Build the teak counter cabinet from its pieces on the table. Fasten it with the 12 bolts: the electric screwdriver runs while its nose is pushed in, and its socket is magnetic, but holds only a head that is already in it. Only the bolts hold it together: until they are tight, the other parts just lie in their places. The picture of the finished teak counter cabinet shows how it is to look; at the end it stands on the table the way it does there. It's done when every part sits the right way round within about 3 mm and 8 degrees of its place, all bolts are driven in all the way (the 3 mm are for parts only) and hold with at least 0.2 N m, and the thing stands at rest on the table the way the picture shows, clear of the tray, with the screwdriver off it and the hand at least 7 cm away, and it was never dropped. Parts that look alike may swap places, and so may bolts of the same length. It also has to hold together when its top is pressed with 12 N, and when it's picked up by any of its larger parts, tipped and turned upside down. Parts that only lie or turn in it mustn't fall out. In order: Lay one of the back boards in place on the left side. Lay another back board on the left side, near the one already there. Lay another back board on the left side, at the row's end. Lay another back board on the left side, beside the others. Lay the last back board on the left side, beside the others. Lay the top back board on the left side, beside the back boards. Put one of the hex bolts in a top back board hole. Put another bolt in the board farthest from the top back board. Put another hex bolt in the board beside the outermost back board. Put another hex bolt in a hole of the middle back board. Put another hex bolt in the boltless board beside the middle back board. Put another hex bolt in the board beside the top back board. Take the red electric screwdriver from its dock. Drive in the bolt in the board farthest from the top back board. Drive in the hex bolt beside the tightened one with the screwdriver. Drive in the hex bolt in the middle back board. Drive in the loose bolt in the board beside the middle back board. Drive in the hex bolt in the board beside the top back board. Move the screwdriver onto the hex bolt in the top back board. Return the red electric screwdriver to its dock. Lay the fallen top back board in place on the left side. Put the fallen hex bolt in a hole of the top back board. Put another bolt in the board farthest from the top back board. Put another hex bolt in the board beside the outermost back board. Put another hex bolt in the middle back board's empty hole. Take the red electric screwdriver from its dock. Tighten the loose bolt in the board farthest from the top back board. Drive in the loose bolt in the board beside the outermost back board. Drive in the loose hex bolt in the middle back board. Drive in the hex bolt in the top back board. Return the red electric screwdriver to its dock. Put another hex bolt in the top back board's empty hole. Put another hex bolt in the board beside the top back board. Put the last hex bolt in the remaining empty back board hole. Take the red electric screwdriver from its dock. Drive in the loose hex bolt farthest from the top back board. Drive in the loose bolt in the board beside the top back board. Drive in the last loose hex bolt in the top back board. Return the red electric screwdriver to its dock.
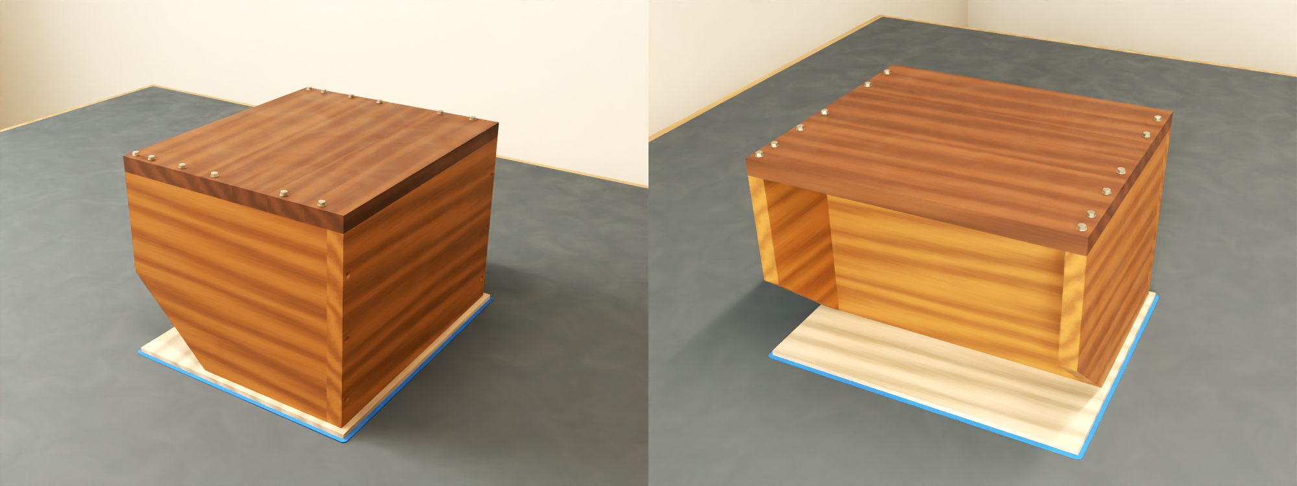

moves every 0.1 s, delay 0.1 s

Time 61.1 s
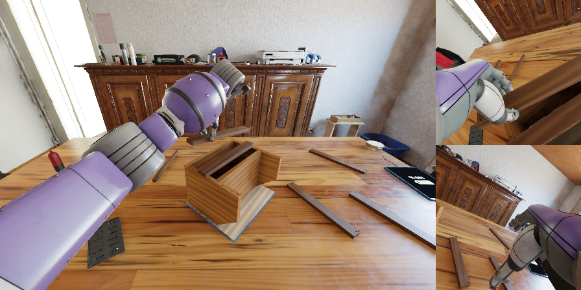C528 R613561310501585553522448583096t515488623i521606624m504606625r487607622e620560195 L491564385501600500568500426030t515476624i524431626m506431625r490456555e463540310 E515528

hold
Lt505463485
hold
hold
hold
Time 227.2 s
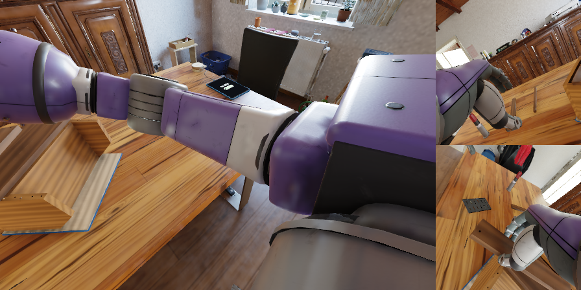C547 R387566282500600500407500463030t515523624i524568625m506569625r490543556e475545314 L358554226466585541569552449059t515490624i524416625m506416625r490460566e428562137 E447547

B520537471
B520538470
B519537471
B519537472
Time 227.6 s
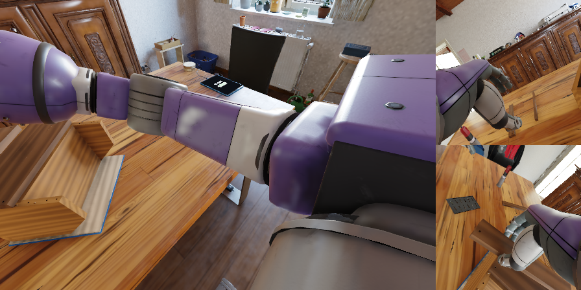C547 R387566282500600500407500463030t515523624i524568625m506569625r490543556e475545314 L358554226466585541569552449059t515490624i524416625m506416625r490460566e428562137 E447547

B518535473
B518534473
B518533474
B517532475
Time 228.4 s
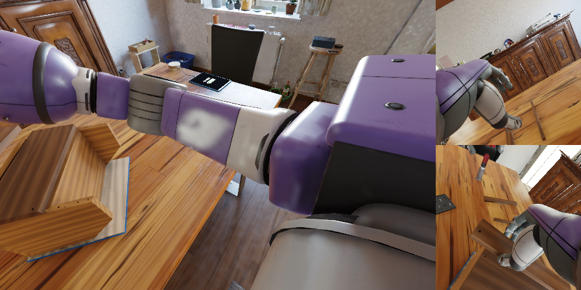C547 R387567282500600500407500463030t515523624i524568625m506569625r490543556e475545314 L358554226466585541569552449059t515490624i524416625m506416625r490460566e427562137 E447547

B513526480
B513525480
B512524482
B511522483
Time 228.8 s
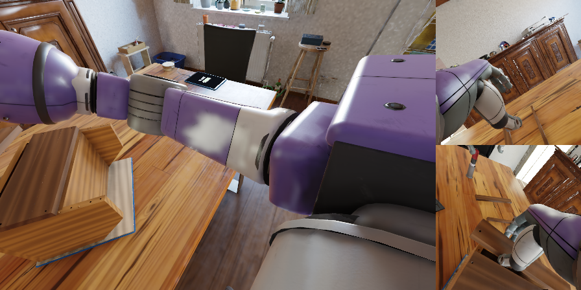C547 R387566282500600500407500463030t515523624i524568625m506569625r490543556e475545314 L358554226466585541569552449059t515490624i524416625m506416625r490460566e427562137 E447547

B510519485
B509518486
B509517487
B508515488
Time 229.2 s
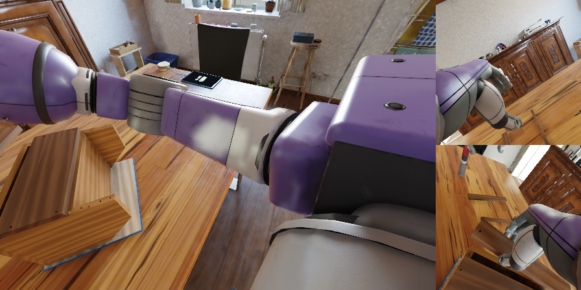C547 R387566282500600500407500463030t515523624i524568625m506569625r490543556e475545313 L358554226466585541569552449059t515490624i524416625m506416625r490460566e426562136 E447547

B507514489
B506512491
B505510492
B504508494
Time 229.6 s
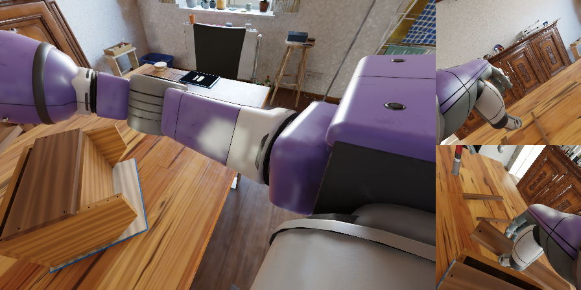C547 R387566282500600500407500463030t515523624i524568625m506569625r490543556e475545313 L358554226466585541569552449059t515490624i524416625m506416625r490460566e425562137 E447547

B503506496
B502504497
hold
hold
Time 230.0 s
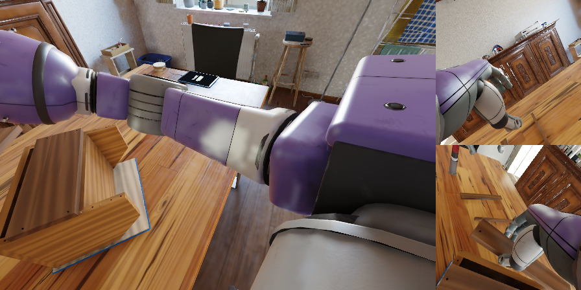C547 R387567282500600500407500463030t515523624i524568625m506569625r490543556e474545313 L358554226466585541569552449059t515490624i524416625m506416625r490460566e425562137 E447547

hold
hold
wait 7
Rt503536486
Rm500481492 E504500
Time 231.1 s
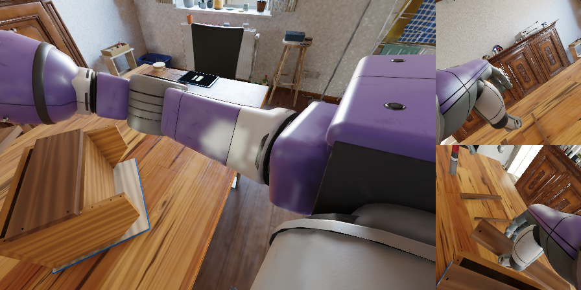C547 R387566282500600500407500463030t515523624i524568625m506569625r490543556e474545313 L358554226466585541569552449059t515490624i524416625m506416625r490460566e425562137 E447547

E521497
Rt504536486 E550492
Rm499482492 E584486
Rt505536486 E614480
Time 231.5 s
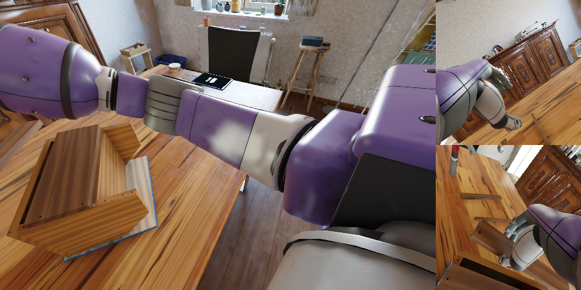C546 R394567295500600500403500475030t514523624i524568625m507569625r490543556e485545316 L359554243471585545562552441059t515490624i524416625m506416625r490460566e414562146 E454546

E633477
E639476
E631478
E610482
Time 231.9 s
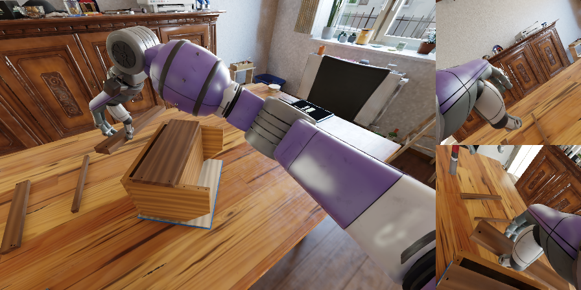C541 R446569341500600500405500530030t514523624i524568625m507569625r490543556e534547310 L388556315500585553521552417059t515490624i524416625m506416625r490460566e383564204 E486540

E579487
hold
hold
Rt506536486
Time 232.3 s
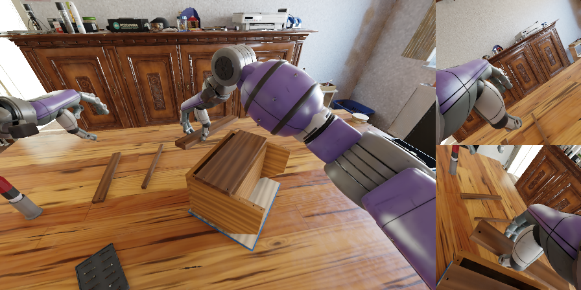C538 R486570352500600500420500560030t514523624i524568625m507569625r490543556e559549294 L423558347517585550493552415059t515490624i524416625m506416625r490460566e382565244 E505537

hold
hold
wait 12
Ri497480494
hold
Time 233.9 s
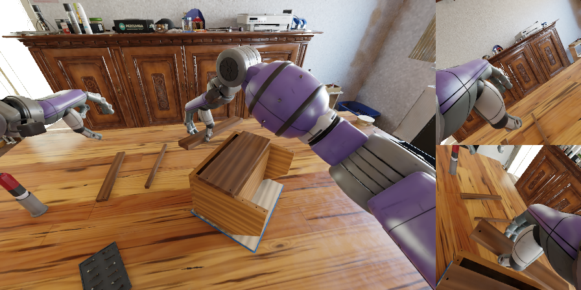C538 R488570352500600500421500561030t515523624i524568625m507569625r490543556e559549293 L424558348518585550492552415059t515490624i524416625m506416625r490460566e382565245 E506537

hold
hold
hold
hold
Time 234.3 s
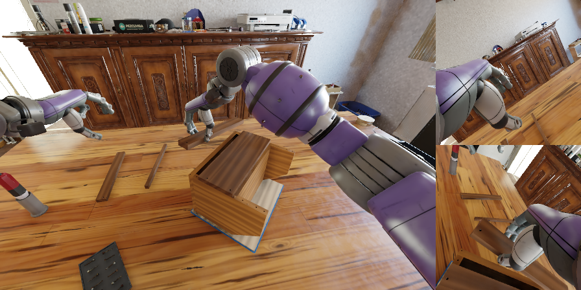C538 R488570352500600500421500561030t515523624i523569625m507569625r490543556e559549293 L424558348518585550492552415059t515490624i524416625m506416625r490460566e382565245 E506537

hold
hold
Rt504536486
hold
Rm498482492
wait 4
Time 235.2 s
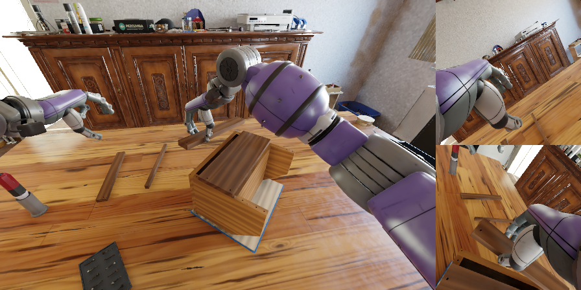C538 R488570352500600500421500561030t515523624i523569626m505569625r490543556e559549293 L424558348518585550492552415059t515490624i524416625m506416625r490460566e382565245 E506537

R500503500501500499500
R499508500502500499500t503536486
R498515499504501498500
R497521499505501496500
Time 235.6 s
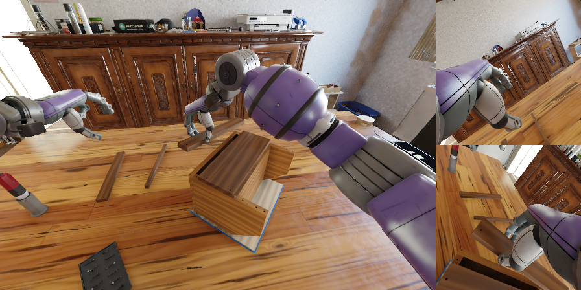C538 R487573352501600502421500561030t515523624i523569626m505569625r490543556e560549293 L424558348518585550492552415059t515490624i524416625m506416625r490460566e382566245 E506537

R497525500506501496500
R497527500507501496500
R498525499506501496500
R499518499
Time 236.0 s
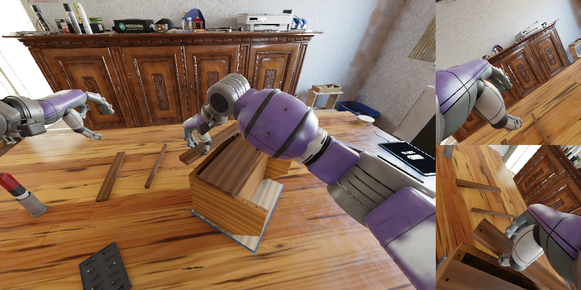C538 R486584352507599511422499562030t515523624i523569626m505569625r490543556e560555292 L425558348518585550492552415059t515490624i524416625m506416625r490460566e382565245 E506537

R500512499501500499500
R501507500
R500503500
Rt503536486
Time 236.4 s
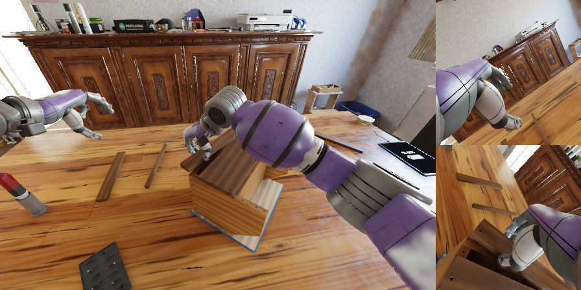C538 R487589352509599512422499563030t515523624i523569626m505569625r490543556e561558291 L424558348518585550492552415059t515490624i524416625m506416625r490460566e382565245 E506537

hold
hold
Rm500481492
hold
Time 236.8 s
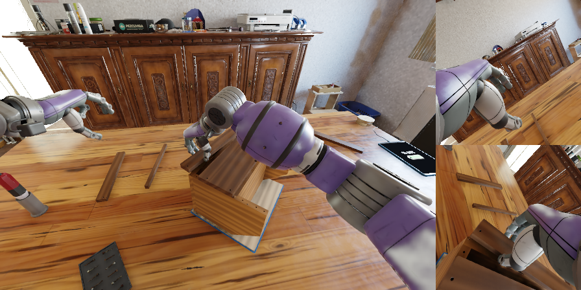C538 R486589352509599512422499563030t514523624i523569626m505569625r490543556e561559291 L424558348518585550492552415059t515490624i524416625m506416625r490460566e382565245 E506537

hold
hold
hold
hold
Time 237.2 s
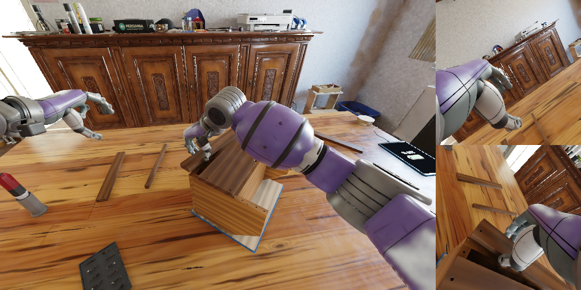C538 R486589352509599512422499563030t514523624i523568626m506569625r490543556e561559291 L424558348518585550492552415059t515490624i524416625m506416625r490460566e382565245 E506537

hold
hold
hold
hold
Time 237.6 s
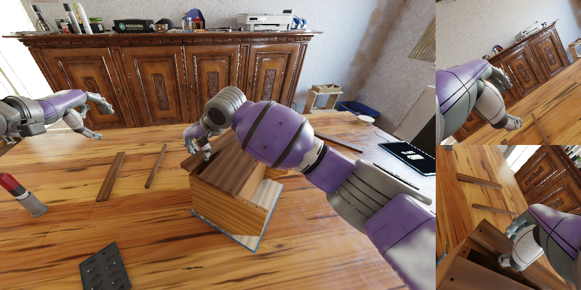C538 R486589352509599512422499563030t514523624i523568626m506569625r490543556e561559291 L424558348518585550492552415059t515490624i524416625m506416625r490460566e382565245 E506537

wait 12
Rt503536487
hold
hold
hold
R501500500t504537486i499481494
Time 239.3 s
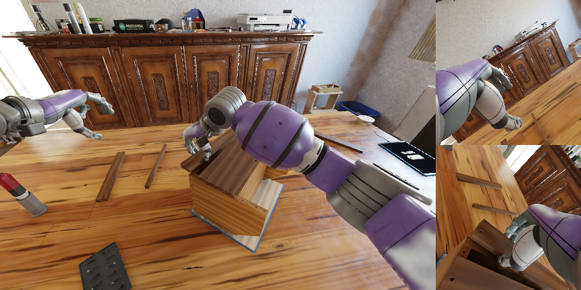C538 R486589352509599512422499563030t514523624i523568625m506568625r490543556e561559291 L424558348518585550492552415059t515490624i524416625m506416625r490460566e382565245 E506537

R501500499500500501500
R502500499500499501500
R502500499499499501500m499482492
R502500499499499502500
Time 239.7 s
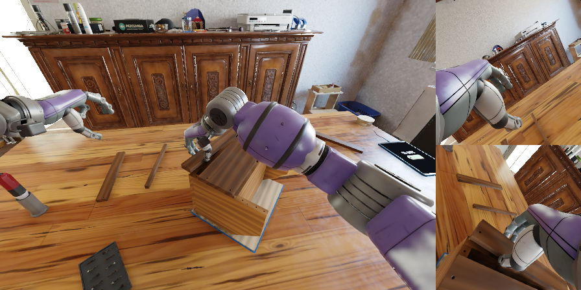C538 R487589352508599512422499562030t513523624i524568625m506568625r490543556e561559290 L424558348518585550492552415059t515490624i524416625m506416625r490460566e382565245 E506537

R502501499
R502502499499499501500
R501503499t505537486
R500503500
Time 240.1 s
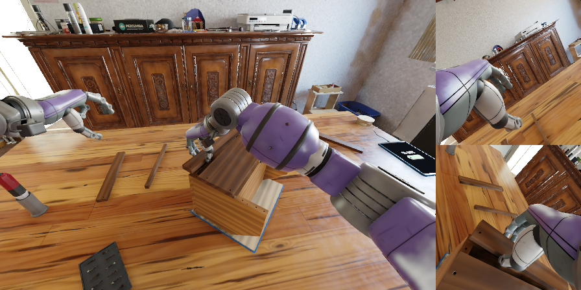C538 R488589352505599511421498561030t513523624i524568625m506568625r490543556e562560290 L424558348518585550492552415059t515490624i524416625m506416625r490460566e382565245 E506537

R500502500500500500500
hold
hold
hold
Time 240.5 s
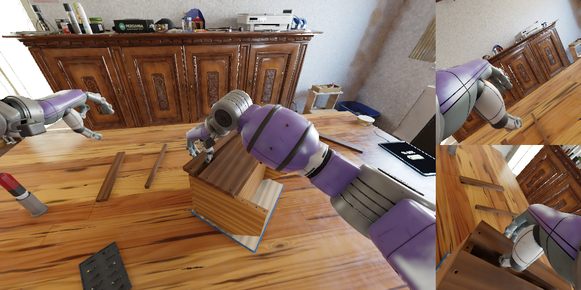C538 R488590351505599510421498561030t513523624i524568625m506568625r490543556e563560290 L424558348518585550492552415059t515490624i524416625m506416625r490460566e382565245 E506537

Rt506537486
hold
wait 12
Rt506537486
hold
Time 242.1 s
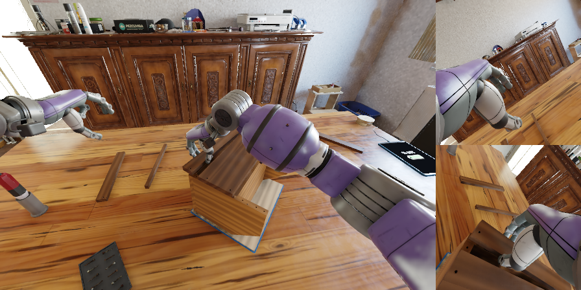C538 R488590352505599510421498561030t514523624i524568625m506568625r490543556e563560290 L424558348518585550492552415059t515490624i524416625m506416625r490460566e382565245 E506537

hold
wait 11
R500500500500501500500
R500500501500502500500
R500499501500502500500
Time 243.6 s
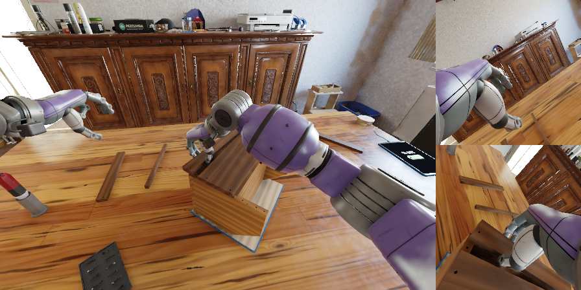C538 R488590352505599510421498561030t515523624i524568625m506568625r490543556e563560290 L424558348518585550492552415059t515490624i524416625m506416625r490460566e382565245 E506537

R500499500500503500500
R500499500500503500500
R500500500499502500500
hold
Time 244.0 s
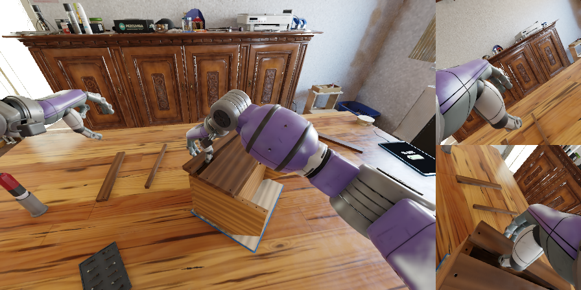C538 R488590352505599509423498564030t514523624i524567625m506568625r490543556e562560290 L424558348518585550492552415059t515490624i524416625m506416625r490460566e382565245 E506537

R500499500500501500500t507538486
hold
Rt508538486
hold
hold
R500500500500501500500
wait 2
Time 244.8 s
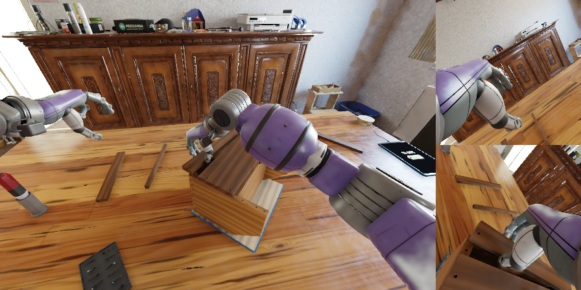C538 R488590352505599509424498565030t514523624i524567625m506569625r490543556e562560290 L424558348518585550492552415059t515490624i524416625m506416625r490460566e382565245 E506537

Ri496481493
Rt509538485
hold
R501500500i498481494
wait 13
Rt510538485
hold
hold
hold
hold
hold
hold
hold
R500500500500502500500
R500500500501503500500
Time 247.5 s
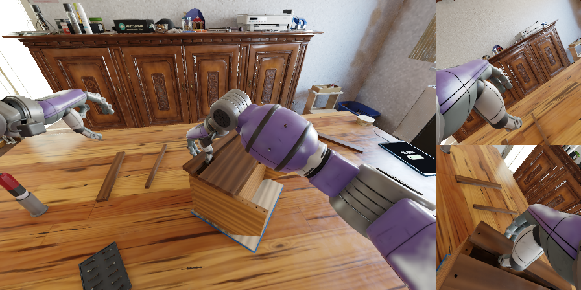C538 R488590352505599509424498565030t514523624i523568625m506569625r490543556e562560290 L425558348518585550492552415059t515490624i524416625m506416625r490460566e383565245 E506537

hold
R500500499500502500500
hold
Rt511538485
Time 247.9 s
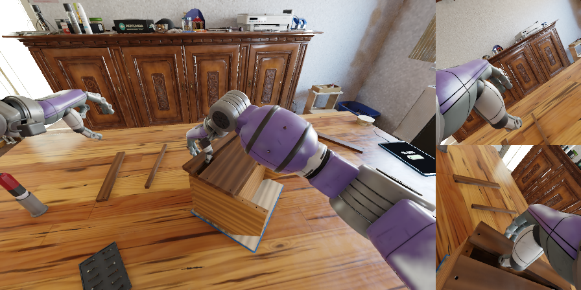C538 R487590352505599510425498566030t513523624i523567625m506569625r490543556e562561290 L424558348518585550492552415059t515490624i524416625m506416625r490460566e382565245 E506537

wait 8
R501500500
Rt512538485
hold
R500500500500502499500
hold
hold
